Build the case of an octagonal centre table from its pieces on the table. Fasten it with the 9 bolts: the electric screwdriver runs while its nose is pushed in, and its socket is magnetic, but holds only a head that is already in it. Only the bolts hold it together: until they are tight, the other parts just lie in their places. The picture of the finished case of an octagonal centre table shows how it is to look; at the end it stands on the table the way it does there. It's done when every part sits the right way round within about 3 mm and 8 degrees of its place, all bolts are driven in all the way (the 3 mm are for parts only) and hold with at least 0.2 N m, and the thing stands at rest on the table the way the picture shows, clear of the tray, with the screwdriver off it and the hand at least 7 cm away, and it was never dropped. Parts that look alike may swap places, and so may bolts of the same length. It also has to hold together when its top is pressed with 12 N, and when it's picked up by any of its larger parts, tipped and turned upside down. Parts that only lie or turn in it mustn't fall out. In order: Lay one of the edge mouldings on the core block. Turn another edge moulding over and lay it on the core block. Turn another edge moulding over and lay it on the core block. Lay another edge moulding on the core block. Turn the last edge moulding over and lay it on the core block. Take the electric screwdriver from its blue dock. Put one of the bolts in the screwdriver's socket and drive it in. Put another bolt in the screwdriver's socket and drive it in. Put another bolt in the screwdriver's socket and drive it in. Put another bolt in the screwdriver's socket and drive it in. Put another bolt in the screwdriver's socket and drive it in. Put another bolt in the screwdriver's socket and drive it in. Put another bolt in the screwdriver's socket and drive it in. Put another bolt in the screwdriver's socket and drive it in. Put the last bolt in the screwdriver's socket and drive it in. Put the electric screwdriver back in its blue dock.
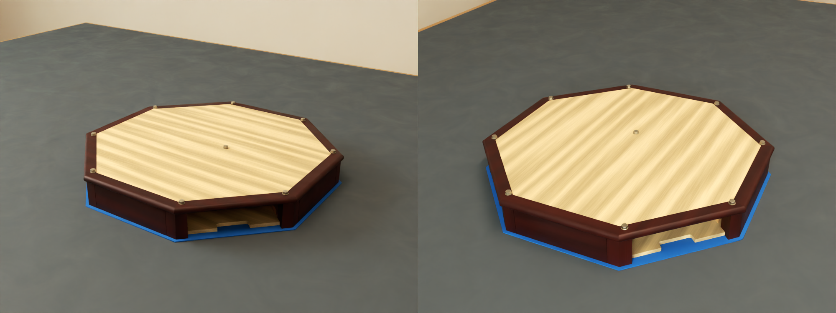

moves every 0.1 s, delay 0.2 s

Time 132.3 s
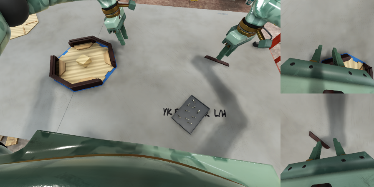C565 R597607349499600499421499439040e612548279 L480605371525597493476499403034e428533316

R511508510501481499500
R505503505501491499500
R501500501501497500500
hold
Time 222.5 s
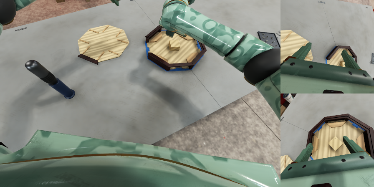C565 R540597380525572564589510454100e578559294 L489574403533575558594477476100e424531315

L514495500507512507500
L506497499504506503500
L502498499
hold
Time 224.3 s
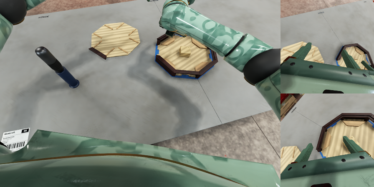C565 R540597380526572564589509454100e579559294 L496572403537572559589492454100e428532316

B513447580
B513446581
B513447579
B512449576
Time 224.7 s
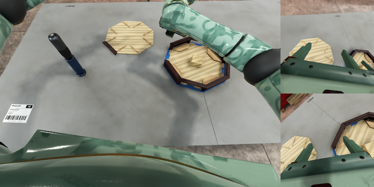C565 R540597380526572564589509454100e579559294 L496572403537572559589492454100e427532316

B511452571
B510456565
B509461558
B508467550
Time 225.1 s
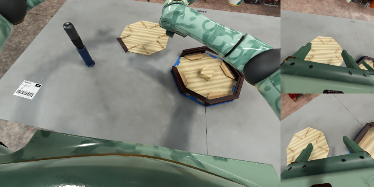C565 R540597380526572564588509454100e578559294 L496572403537572559589493454100e427532316

B506473540
B504480529
B502488518
hold
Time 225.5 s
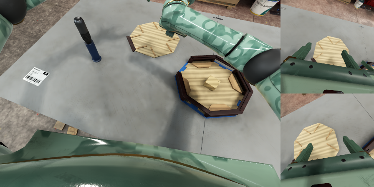C565 R540597380525572564588509454100e578559294 L496572403536572559589493454100e427532316

hold
hold
hold
hold
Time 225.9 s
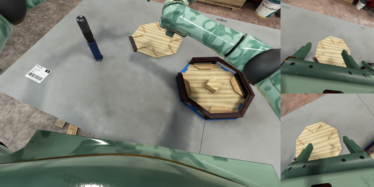C565 R540597380525572564589509454100e579559294 L496572403537572559589492454100e427532316

hold
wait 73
R500504499 L500504499
R501512499 L500512499
R501525499 L500526500
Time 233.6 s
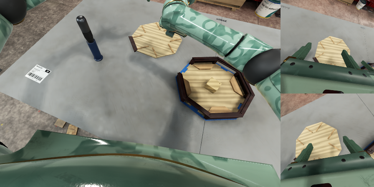C565 R540597380525572564589509454100e578559294 L496572403536572559589493454100e427532316

R501536499 L501540500
R501535499500500499500 L501549500
R501525499 L500551499
R500513499 L500550499
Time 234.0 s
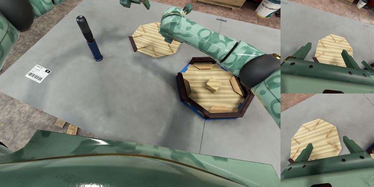C565 R540609380526572564588509454100e577564293 L497586403536572559589493454100e429541316

L501550498e511524497
L501542499
L500529499
L499515499500500500500
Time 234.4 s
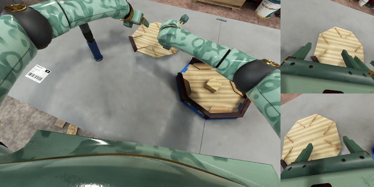C565 R540614380526572564589509454100e576566292 L497608402536572559589492454100e433551315

L499505499
hold
L500499500
hold
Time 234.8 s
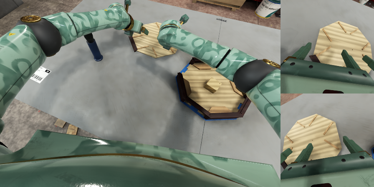C565 R540614380526572564589509454100e576566292 L497614403537572559589492454100e434553314

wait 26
R500503499 L501503499
R500507499 L501507499
R500511499 L501510499500500499500
R500512500 L500511499
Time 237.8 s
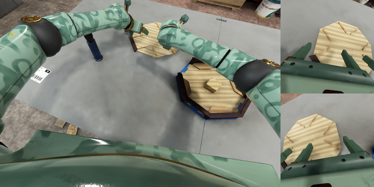C565 R541615380526572564589508454100e576566292 L497615402537572559589492454100e435554314

R500510499 L500510498
R500507499 L500507499
R500505500 L501505499
R500503500 L500503499
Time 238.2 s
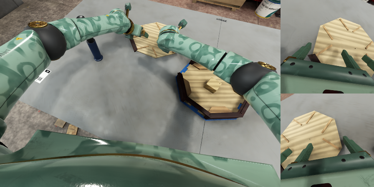C565 R541620380526572564589509454100e575568291 L497619402537572559589492454100e437557313

hold
R500500499
hold
hold
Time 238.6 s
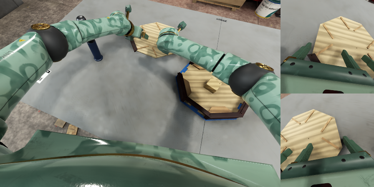C565 R541621380526572564589508454100e574568291 L497620402537572559589492454100e437558313

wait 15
L501500499
hold
R499499500 L502499499
R498499501 L503499499
R497500502501500501500 L503499498
R496499502 L503500497
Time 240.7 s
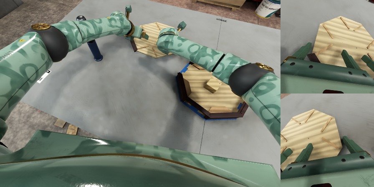C565 R540621380526572564589508454101e574568291 L497620402537572559589492454100e437558313

R495500501500500500500 L503500498
R495500502 L504500498
R495500502 L504499498
R495499502 L505499497
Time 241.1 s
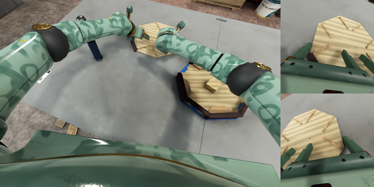C565 R539621381527572564588508454101e572568292 L499620401537572559589492454101e438558313

R494499501 L506499497
R494498501 L506498497
R494497500 L506497496499501499500
L505497494
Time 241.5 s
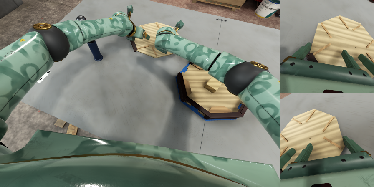C565 R539621381528572564588507453102e571568292 L499620401536572560589493455102e438557313

R494497498499498503500 L504497492498501499500
R492497495498497503500 L503498489497500500500
R492497492497497504500 L502498486495499500500
R491498491496496504500 L501498484494499500500
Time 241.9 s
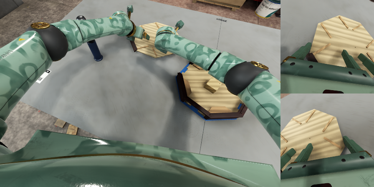C565 R539621380526573563589507454102e572568292 L498620400535573559589493456102e436556313

R491498491495496504500 L501498483494499501500
R490499490495496504500 L501499482494499501500
R490499489495496505500 L500499482494499501500
R490499489495496505500 L500499482493499501500
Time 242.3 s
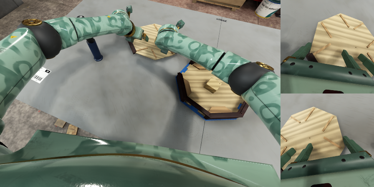C565 R537621377522578559590507457102e575568292 L496620395530578554591493459102e432554314

R490499490495496504500 L500499482493499501500
R491499490495495504500 L500499482493499501500e495492501
R491498490495496504500 L501499482494499500500
R491498490495496504500 L501499483494499500500
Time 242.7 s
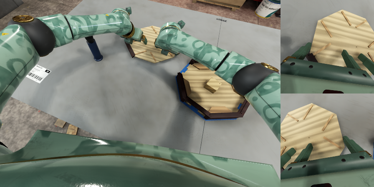C565 R535621372516583553592507461102e577568291 L493620389526584549592493463102e429552314

R490498490495496504500 L500499484494499500500
R490498490495496504500 L501499483493499500500
R490499490495496504500 L501499482493499501500
R490499489495496504500 L501499483493498501500
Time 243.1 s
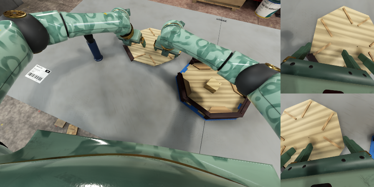C565 R533621368511588547593507465102e579568291 L491620383522588543594493466102e426550314

R490498489494496504500 L501499483493498500500
R490498490494496504500 L500499483493499500500
R490498490495497504500 L500499483493499500500
R490499490495497504500 L501499483493498500500
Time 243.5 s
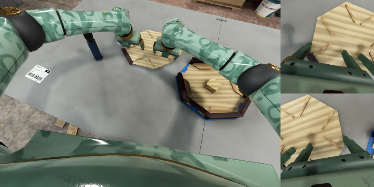C565 R532621363506592539595507469102e579567291 L489621377518592535595493470102e425548314

R491499490495496504500 L501499483494498499500
R491498490495496504500 L501499483494499499500
R490498490494496504500 L501499484493499500500
R490498490494497504500 L501499484493498500500
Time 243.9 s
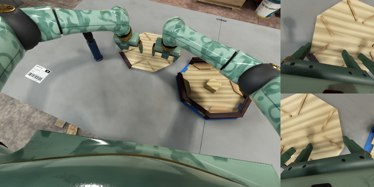C565 R530622359502595532596507473102e580567290 L487621371515595528596493473102e423547314

R490499490494497504500 L501499484493498499500
R489498489495496504500 L501498483493498499500
R489498489495496503500 L501498483494498499500
R490498489494496503500 L501499483494498500500
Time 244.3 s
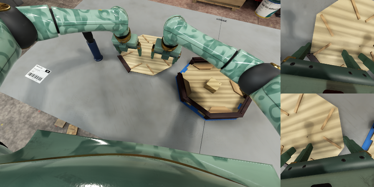C565 R528622355499597523597507476102e580567291 L485621366512597520597493477102e421546314

R490499490494496504500 L501499483493498499500
R490499490494497504500 L501499483493498499500e498496500
R489499489494497504500 L501499484493498499500
R489498489494497503500 L501499484493499499500
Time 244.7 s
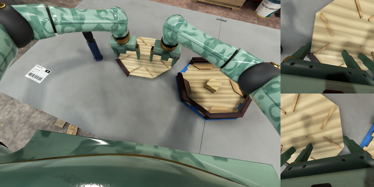C565 R526622351496599515598507481102e579567291 L483621360509599512598493481102e420545313

R490499490494497503500 L501499485494499499500
R490499490495496503500 L501499485494498499500
R490498491495497504500 L502498486494498498500
R491498493496498503500 L502498488495499498500
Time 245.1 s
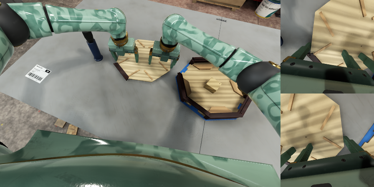C565 R525622347495600506599506484102e578566291 L481622354507600505599494484102e419544313

R492498495498498503500 L503498492
L505499495498500498500
hold
L506498497499500498500
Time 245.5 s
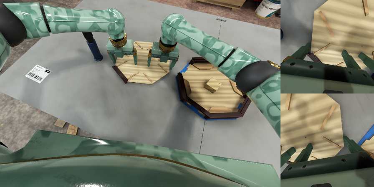C565 R523622345493600502599507487102e578566291 L479622351507600500599493486102e418544313

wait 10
R494498499500500502500
hold
hold
hold
hold
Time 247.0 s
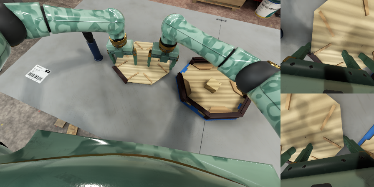C565 R523622345493600501599507487102e578566292 L479622350507600499599493487102e418544313

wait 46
B499501499
B498501499
B497501499
L506498498 B496502499
B496502499
B496502498
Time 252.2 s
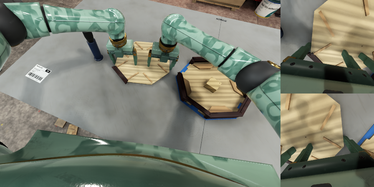C565 R523622345493600501599507487102e577566291 L479622350507600499599493487102e418544313

B495503498
B495504498
B494504498
B493503497
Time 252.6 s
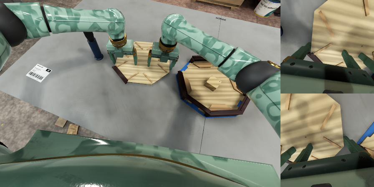C565 R523622345493600501599507487102e577566291 L479622350507600499599493487102e417544313

B493503497
B493504497
B492505497
B491505497
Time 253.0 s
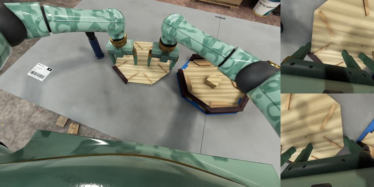C565 R523622345493600501599507487102e577566291 L479622351507600499599493487102e417544313

B491505496
B490506496
B490506496
B490506496
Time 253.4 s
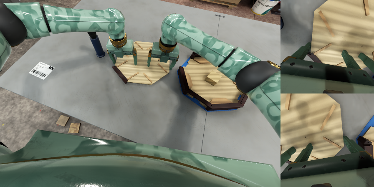C565 R523622345493600501599507487102e577566291 L479622351507600499599493487102e417544313

B489506496
B488506495
B488507495
B488507495
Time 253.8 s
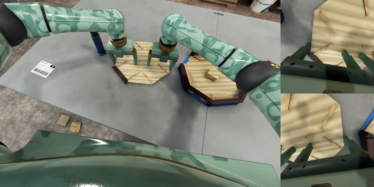C565 R523622344493600501599507487102e577566291 L479622350507600499599493487102e418544312

B488507495
B487507495
B487508495
B486508495
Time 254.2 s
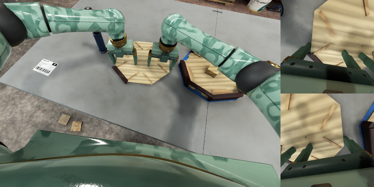C565 R523622345493600501599507487102e577566291 L479622350507600499599493487102e418544312

B486508494
B486508494
B486508494
B485508494
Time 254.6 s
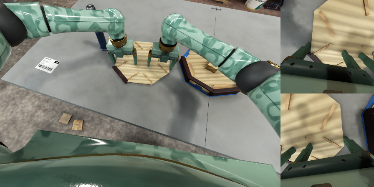C565 R523622345493600501599507487102e577566291 L479622350507600499599493487102e418544313

B485508494
B485508494
B485509494
B485509494
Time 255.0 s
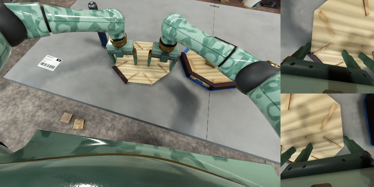C565 R523622345493600501599507487102e577566291 L479622351507600499599493487102e418544313

B485509494
B485509494
B484509494
B484508494
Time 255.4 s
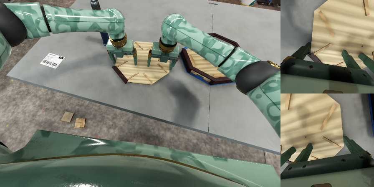C565 R523622345493600501599507487102e577566291 L479622350507600499599493487102e417544313

B485508494
B485509494
R494499499 B484509494
B484509494
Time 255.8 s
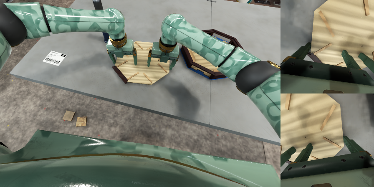C565 R523622345493600501599507487102e577566291 L479622351507600499599493487102e417544313

B485509493
B485509493
B485509494
B485508494
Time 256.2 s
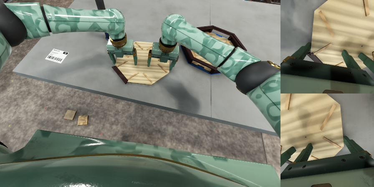C565 R523623344493600501599507487102e577566291 L479622350507600499599493487102e417544313

B485508494
B485508494
B485508494
B486508495
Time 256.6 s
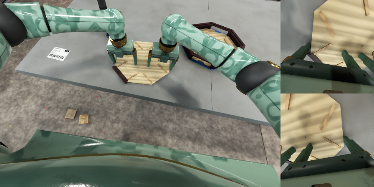C565 R523623344493600501599507487102e577566291 L479622350507600499599493487102e417544313

B486508495
B486508494
B486508494
B487508495
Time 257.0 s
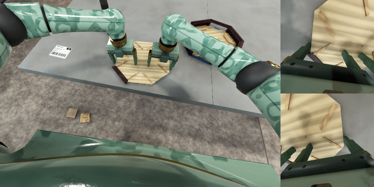C565 R523623344493600501599507487102e577566291 L479622350507600499599493487102e418544312

B487507495
B488507495
B488507495
B488507495
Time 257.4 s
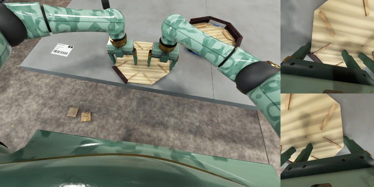C565 R523623344493600501599507487102e577566291 L479622350507600499599493487102e418544313

B489506496
B489506496
B489506496
B490506496
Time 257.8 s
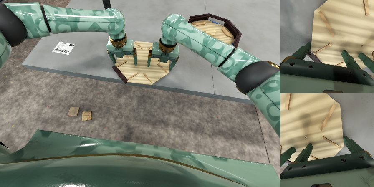C565 R523623344493600501599507487102e577566291 L479622350507600499599493487102e418544313

B491505496
B491505496
B491505497
B492505497
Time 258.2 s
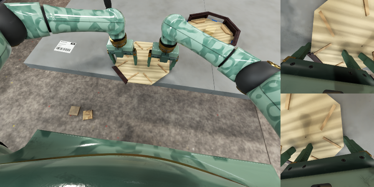C565 R523623344493600501599507487102e577566291 L479622350507600499599493487102e418544313

B493504497
B493504497
B493504497
B494503497
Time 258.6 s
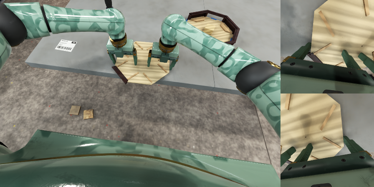C565 R523623344493600501599507487102e577566291 L479622350507600499599493487102e418544313

B495503498
B495503498
B496502498
B496502499
